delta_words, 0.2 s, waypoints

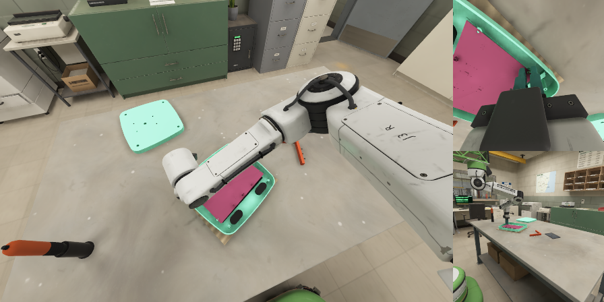R -108 558 175, 0 100 -1, -98 0 -19, 12. Base. Head -20 56. Camera 1360, 0 83 56, 100 0 0

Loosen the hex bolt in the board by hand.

R up 1 cw 27 B500500500
